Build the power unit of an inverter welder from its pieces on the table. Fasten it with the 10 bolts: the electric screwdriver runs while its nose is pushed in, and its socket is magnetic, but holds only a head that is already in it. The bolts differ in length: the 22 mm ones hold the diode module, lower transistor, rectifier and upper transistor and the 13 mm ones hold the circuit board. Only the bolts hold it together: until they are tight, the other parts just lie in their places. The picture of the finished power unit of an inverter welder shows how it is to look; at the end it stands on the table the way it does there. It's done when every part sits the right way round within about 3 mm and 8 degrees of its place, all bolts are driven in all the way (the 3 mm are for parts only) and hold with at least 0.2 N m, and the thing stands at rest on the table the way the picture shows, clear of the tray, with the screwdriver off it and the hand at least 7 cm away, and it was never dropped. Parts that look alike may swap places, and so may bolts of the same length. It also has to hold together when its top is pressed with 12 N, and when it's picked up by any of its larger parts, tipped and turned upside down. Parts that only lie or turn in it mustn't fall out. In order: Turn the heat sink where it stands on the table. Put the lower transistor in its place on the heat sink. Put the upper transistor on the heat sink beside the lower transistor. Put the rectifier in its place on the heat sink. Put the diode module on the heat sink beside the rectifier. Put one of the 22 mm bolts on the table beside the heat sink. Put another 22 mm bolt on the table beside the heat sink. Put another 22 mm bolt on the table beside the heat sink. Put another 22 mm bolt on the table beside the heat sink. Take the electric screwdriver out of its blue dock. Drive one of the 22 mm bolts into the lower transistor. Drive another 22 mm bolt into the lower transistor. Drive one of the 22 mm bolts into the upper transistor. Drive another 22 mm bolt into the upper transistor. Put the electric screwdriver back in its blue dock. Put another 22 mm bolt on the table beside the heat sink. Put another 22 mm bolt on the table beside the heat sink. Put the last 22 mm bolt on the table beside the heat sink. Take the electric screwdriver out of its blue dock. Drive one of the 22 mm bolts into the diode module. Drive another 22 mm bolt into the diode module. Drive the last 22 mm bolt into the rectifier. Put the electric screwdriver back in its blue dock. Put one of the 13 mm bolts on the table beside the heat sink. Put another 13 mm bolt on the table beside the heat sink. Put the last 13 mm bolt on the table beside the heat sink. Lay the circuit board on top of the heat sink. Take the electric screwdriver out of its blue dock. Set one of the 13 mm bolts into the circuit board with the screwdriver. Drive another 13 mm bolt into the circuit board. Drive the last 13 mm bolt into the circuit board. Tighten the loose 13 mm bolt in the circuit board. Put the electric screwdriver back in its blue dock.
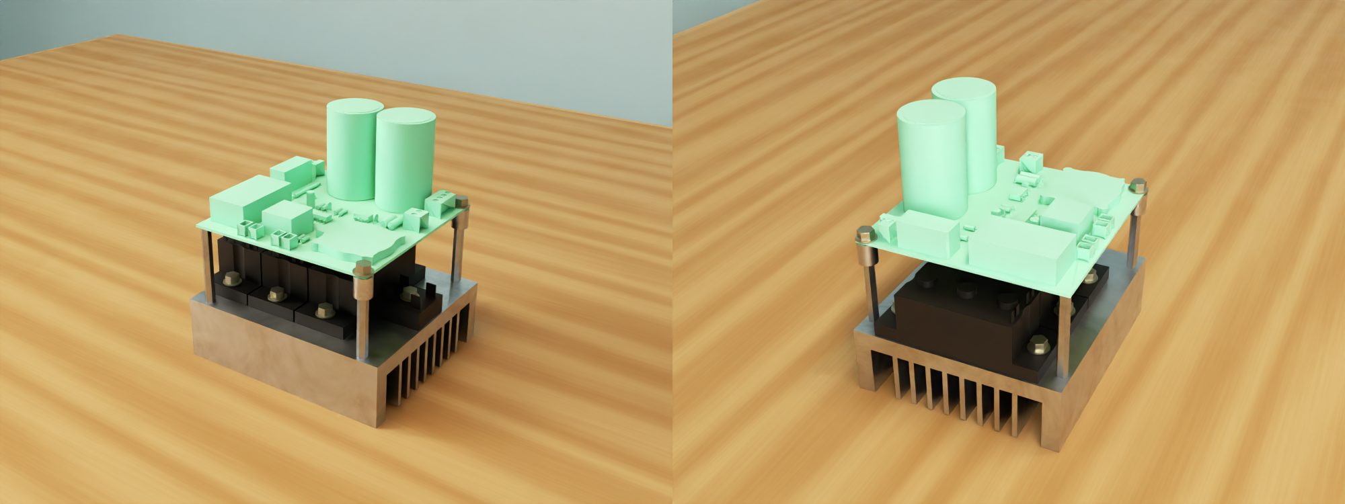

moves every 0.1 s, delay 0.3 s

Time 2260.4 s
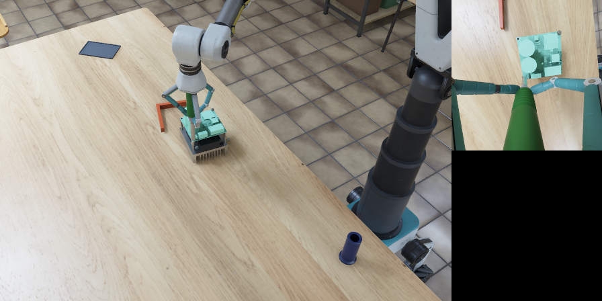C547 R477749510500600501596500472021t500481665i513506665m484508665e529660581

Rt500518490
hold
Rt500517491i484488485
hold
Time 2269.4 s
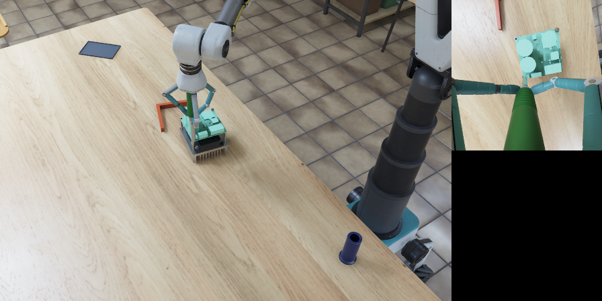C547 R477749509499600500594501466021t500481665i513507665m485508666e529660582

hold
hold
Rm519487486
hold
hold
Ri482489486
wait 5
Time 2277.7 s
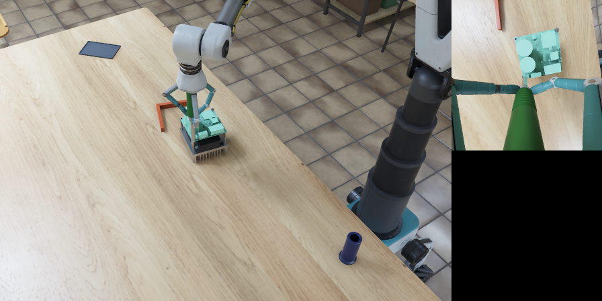C547 R477749509499600500594501466021t500481665i513506665m484508666e529660582

hold
R501500503
R501500503i484487485
hold
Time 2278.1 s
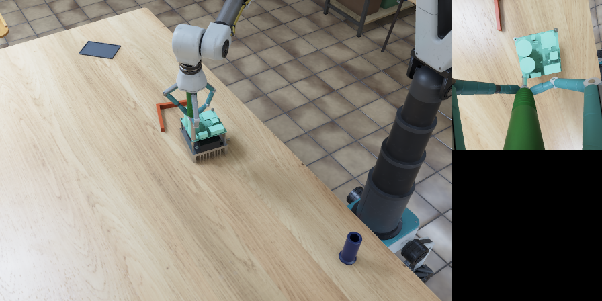C547 R477748509500600501594501465021t500481665i512506665m484507666e529660582

hold
hold
hold
hold
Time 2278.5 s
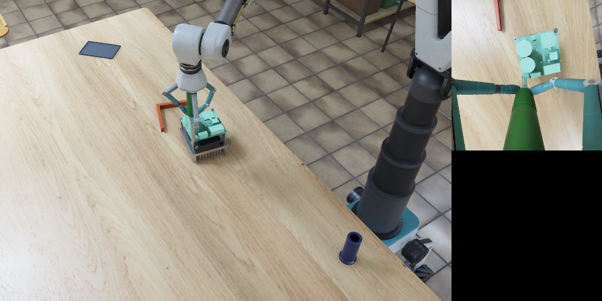C547 R477748509500600501594501465021t500481665i512506665m483507666e529660582

hold
hold
Rm518486488
hold
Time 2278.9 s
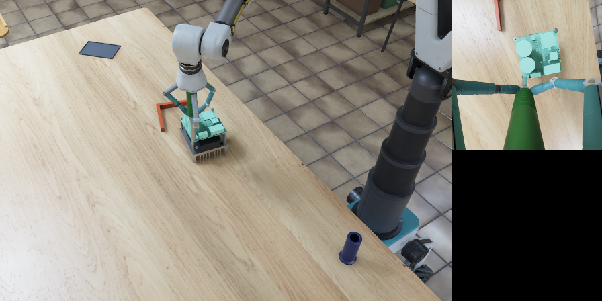C547 R477748509500600501594501465021t500481665i512506665m483507666e529659582

Rt500517491
R502499501501500500500
hold
Rt500518490
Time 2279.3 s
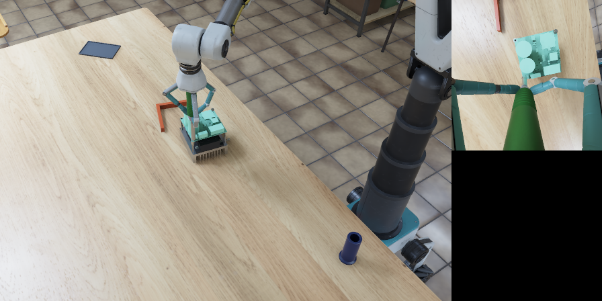C547 R477748510500600501594501465021t500481665i512506665m483507666e529660582

hold
hold
Rt500517491
hold
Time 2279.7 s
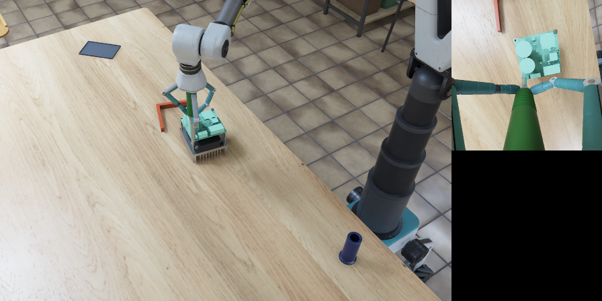C547 R477748510500600501594501465021t500481665i512506665m483507666e529660582

hold
Rt500518490i485487485
hold
hold
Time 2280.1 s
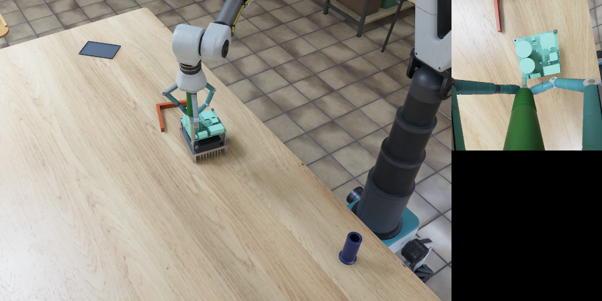C547 R477748510500600501594501465021t500481665i512506665m483507666e529660582

Rt500517491
Rm519487488
hold
R501498500t500518490
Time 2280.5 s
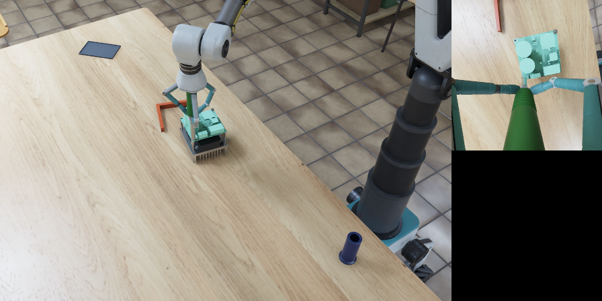C547 R477748510500600501594501465021t500481665i512506665m483507666e529660582

hold
hold
hold
hold
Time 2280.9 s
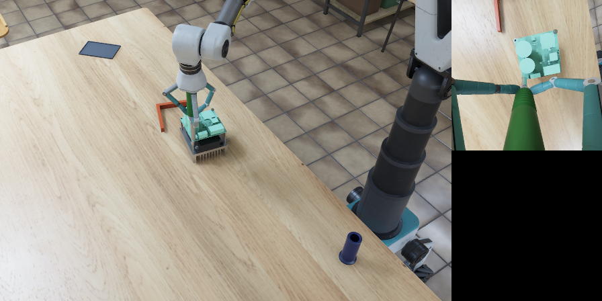C547 R477748510500600501594501465021t500481665i512506665m483507666e529660582

hold
hold
hold
hold
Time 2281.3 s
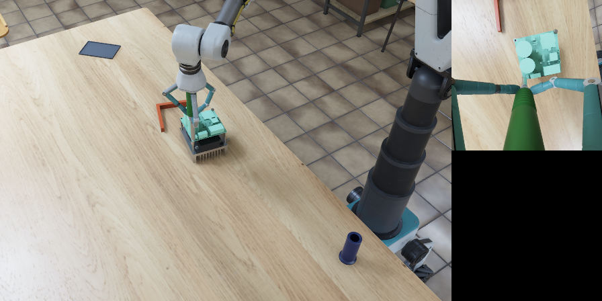C547 R477748510500600502594501465021t500481665i512506665m483507666e529660582

hold
hold
hold
hold
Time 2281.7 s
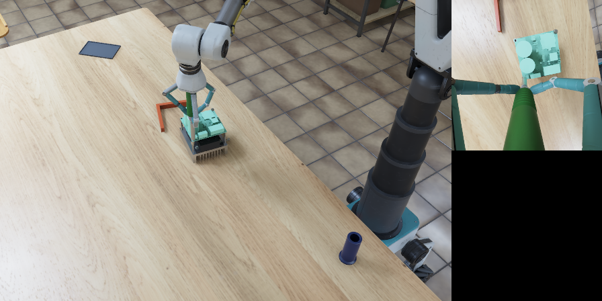C547 R477748510500600502594501465021t500481665i512506665m483507666e529660582

hold
hold
hold
hold
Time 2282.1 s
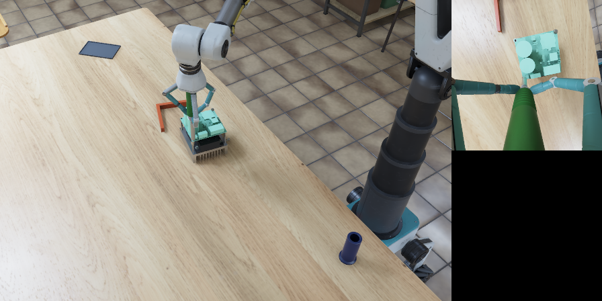C547 R477748510500600502594501465021t500481665i512506665m483507666e529660582

hold
hold
hold
hold
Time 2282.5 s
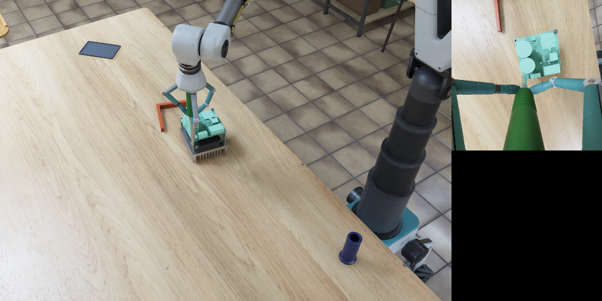C547 R477748510500600502594501465021t500481665i512506665m483507666e529660582

Rm519486487
hold
Rt500517491
hold
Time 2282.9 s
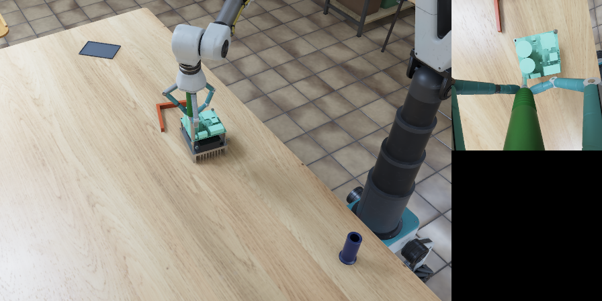C547 R477748510500600502594501465021t500481665i513506665m483507666e529660582

hold
Rt500518490
hold
hold
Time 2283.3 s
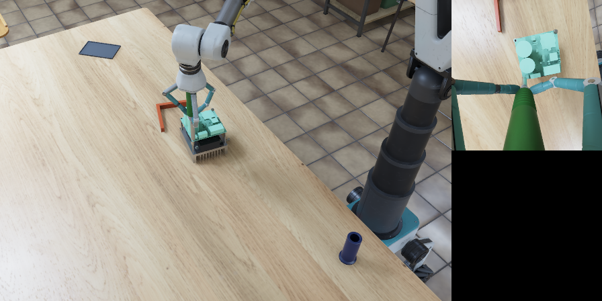C547 R477748510500600502594501465021t500481665i513505665m483507666e529660582

Rt500517491
hold
hold
Rt500518490
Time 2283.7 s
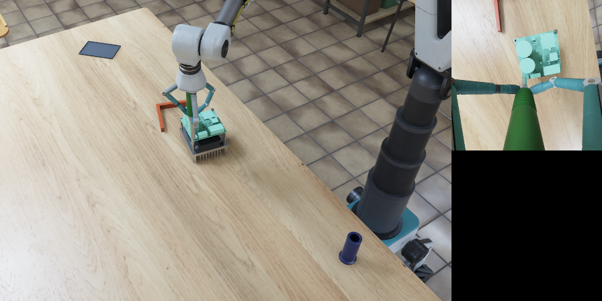C547 R477748510500600502594501465021t500481665i513505665m483507666e529660582

hold
hold
Rt500517491
hold
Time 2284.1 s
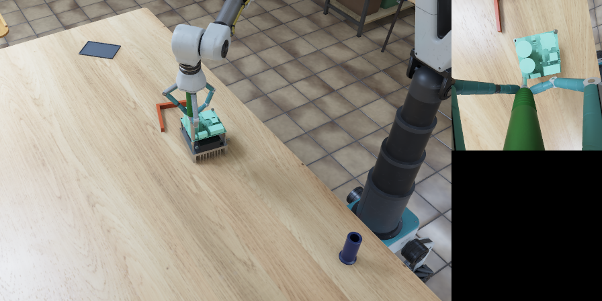C547 R477748510500600502594501465021t500481665i513505665m483507666e529660582

hold
Rt500518490
hold
hold
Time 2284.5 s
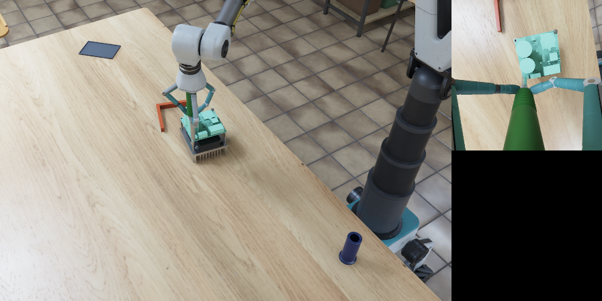C547 R477748510500600502594501465021t500481665i513505665m483507666e529660582

Rt500517491
hold
hold
Rt500518490
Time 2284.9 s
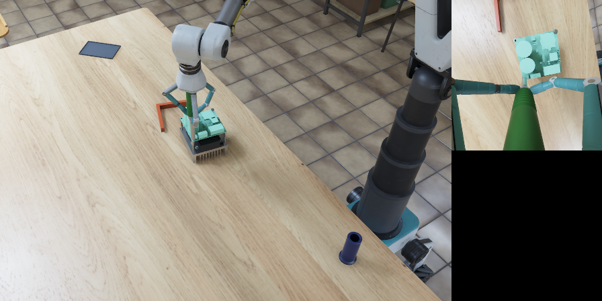C547 R477748510500600502594501465021t500481665i513505665m483507666e529660582

hold
hold
Rt500517491
hold
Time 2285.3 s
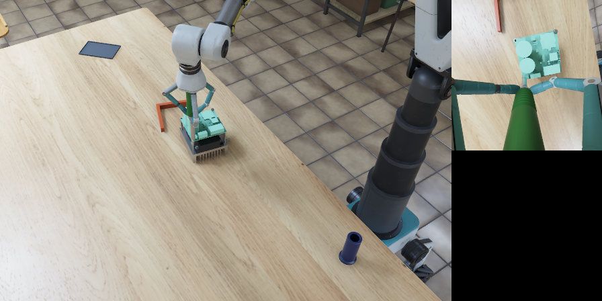C547 R477748510500600502594501465021t500481665i513505665m483507666e529660582

hold
Rt500518490
hold
Rt500517491
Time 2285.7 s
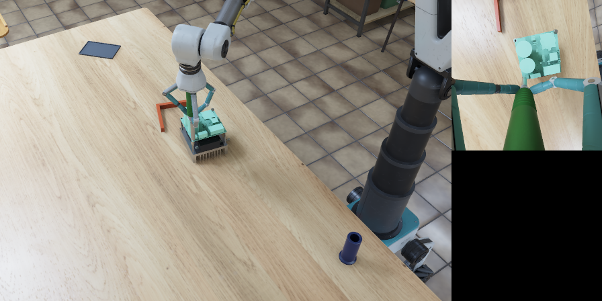C547 R477748510500600502594501465021t500481665i513505665m483507666e529660582

hold
hold
Rt500518490i485488485
hold
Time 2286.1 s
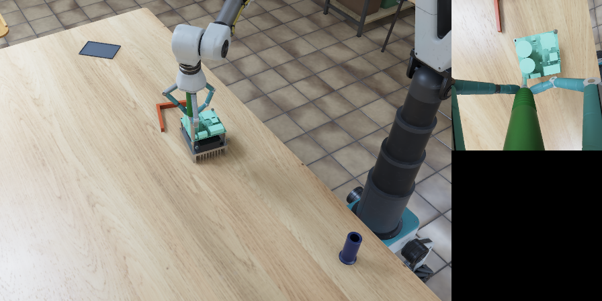C547 R477748510500600502594501465021t500481665i513505665m483507666e529660582

Rt500517491
hold
hold
Rt500518490m520487487
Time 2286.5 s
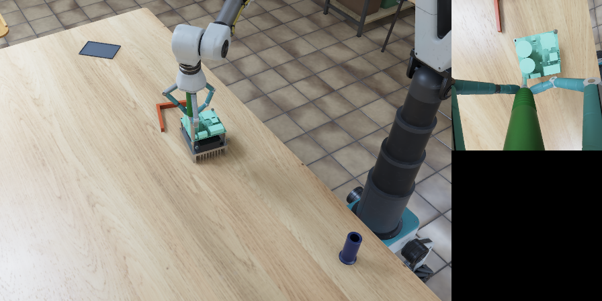C547 R477748510500600502594501465021t500481665i513505665m483507666e529660582

hold
R503499500
R504499499501500499500
R504500499t500517491
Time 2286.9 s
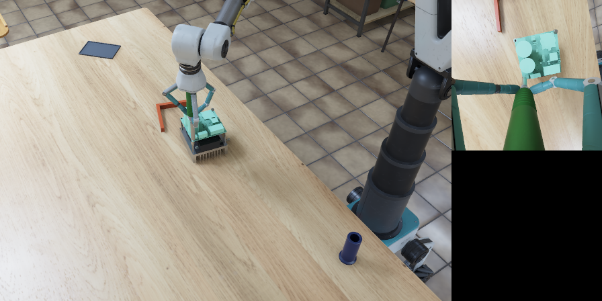C547 R477748510500600502594501465021t500481665i513505665m483507666e529660582

R504501499
hold
R503502501500500499500t500518490
R503503502t500517491
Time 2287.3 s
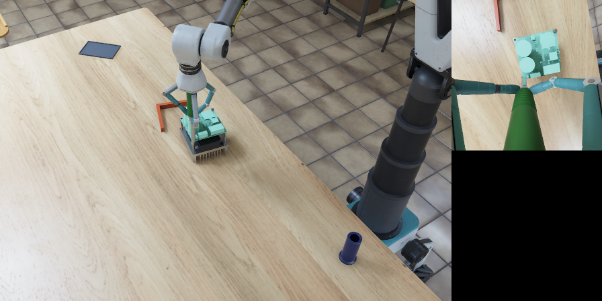C547 R478748510500600502594501465021t500481665i513505665m483507666e529660581

hold
Rt500518490m520486486
R501498500
hold
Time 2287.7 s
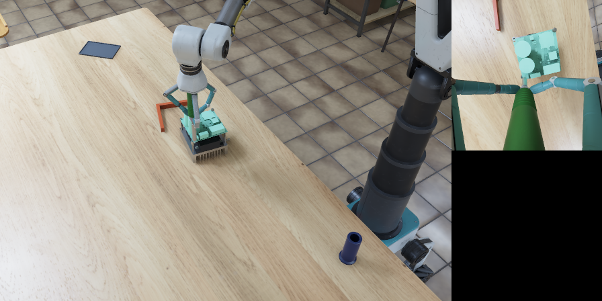C547 R478749510501600501594500465021t500481665i513505665m484507666e529660581

hold
hold
hold
hold
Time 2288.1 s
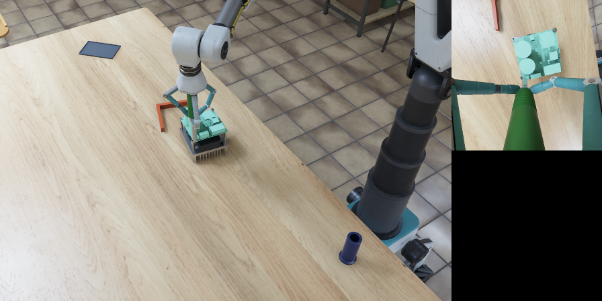C547 R478750510501600501594499465021t500481665i513505665m484507666e529660581

hold
Ri485489486
Rm520485486
hold
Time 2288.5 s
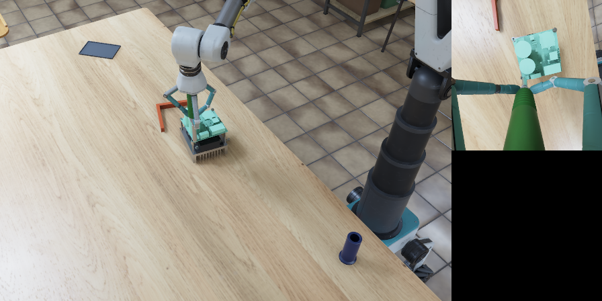C547 R478750510501600501594499465021t500481665i513505665m484507666e529660581

hold
hold
hold
hold
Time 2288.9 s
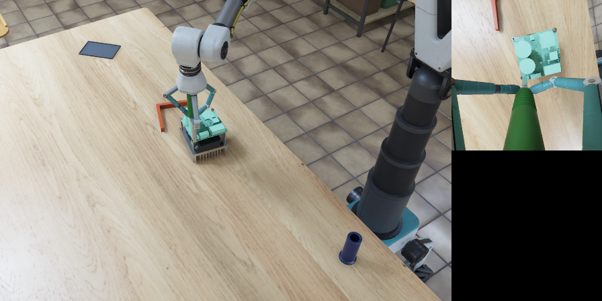C547 R478750510501600501594499465021t500481665i513505665m484507666e529660581

hold
hold
hold
hold
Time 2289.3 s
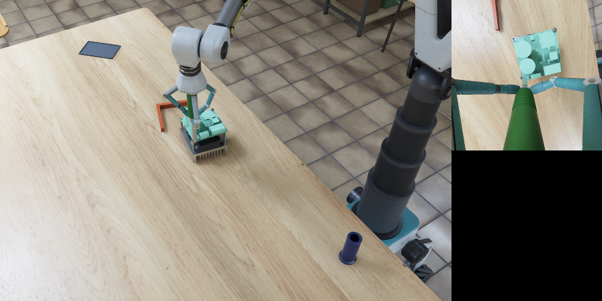C547 R478750510501600501594499465021t500481665i513505665m484507666e529660581

hold
hold
hold
hold
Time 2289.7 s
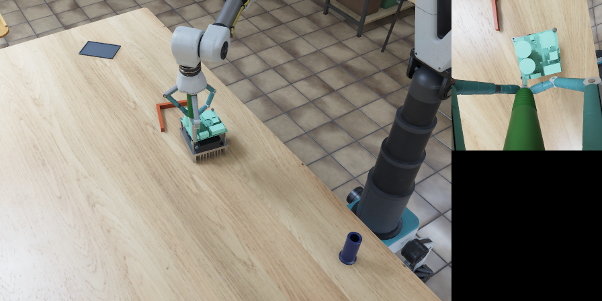C547 R478750510501600501594499465021t500481665i513505665m484507666e529660581

hold
Ri484490486
hold
hold
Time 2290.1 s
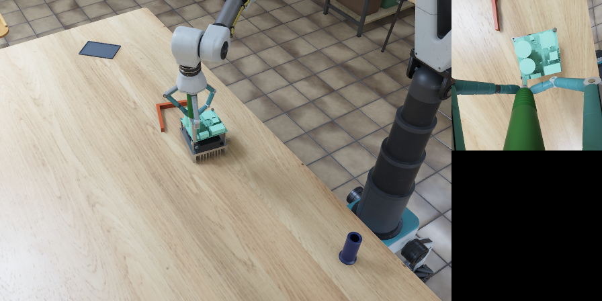C547 R478750510501600501594499465021t500481665i513505665m484507666e529660581

hold
hold
hold
hold
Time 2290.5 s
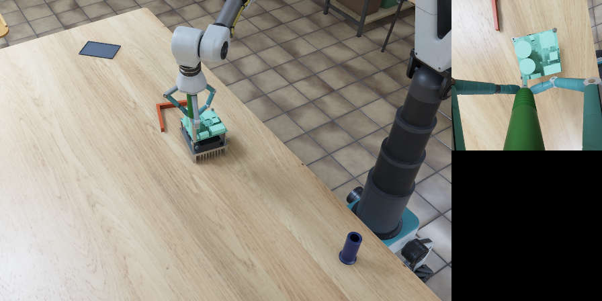C547 R478750510501600501594499465021t500481665i513506665m483507666e529660581

Rm520485485
hold
hold
hold
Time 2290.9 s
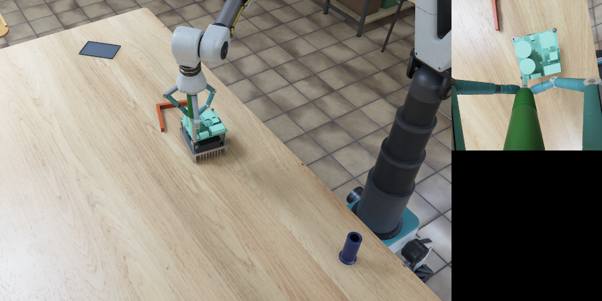C547 R478750510501600501594499465021t500481665i513506665m483507666e529660581

hold
hold
hold
hold
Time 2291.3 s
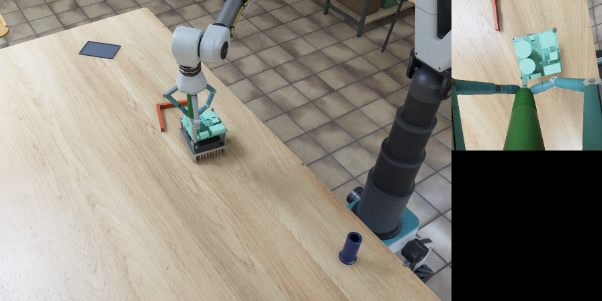C547 R478750510501600501594499465021t500481665i513506665m483507666e529660581

Ri485490486
hold
hold
hold
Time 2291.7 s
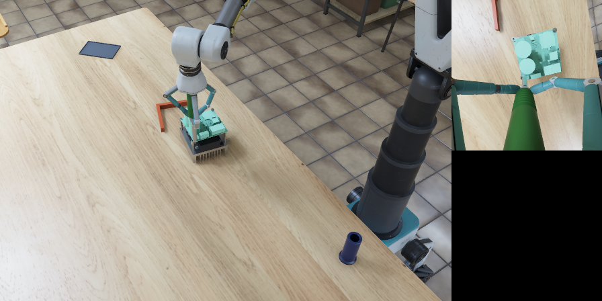C547 R478750510501600501594499465021t500481665i513506665m483507666e529660581

hold
hold
hold
hold
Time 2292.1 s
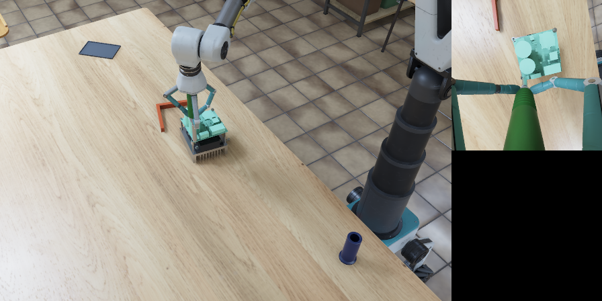C547 R478750510501600501594499465021t500481665i513506665m483507666e529660581

hold
hold
hold
hold
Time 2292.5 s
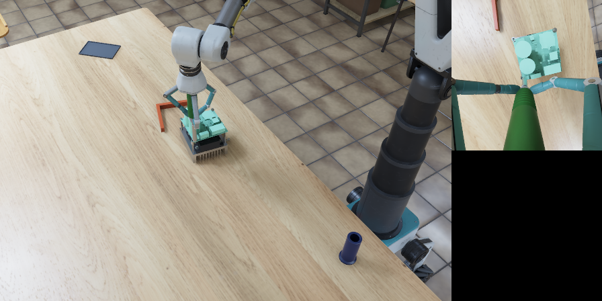C547 R478750510501600501594499465021t500481665i513506665m483507666e529660581

hold
Rt500517491
hold
hold
